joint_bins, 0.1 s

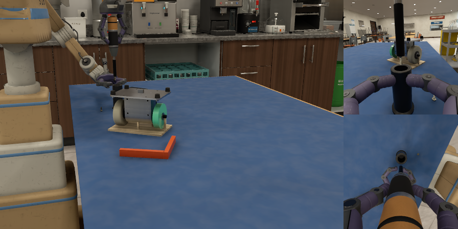R joints 118 -6 -108 92 -68 26 -6, 348 -28 1025, 0 0 -100, -97 -26 0, 30, tips 0 -23 146, 0 23 146. L joints 33 24 -86 68 6 40 127, 349 -22 853, 17 -99 0, -99 -17 -1, 14, tips 0 16 130, 0 -15 131. Torso joints 541. Base. Camera 149 -1477 1139, 27 92 -27, 96 -29 0

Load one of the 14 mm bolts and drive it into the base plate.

127 129 132 127 123 128 147 31 128 128 128 128 128 128 128 128 128 128 128 128 128 28 128 128 128 128 128 128 128 128 128 128
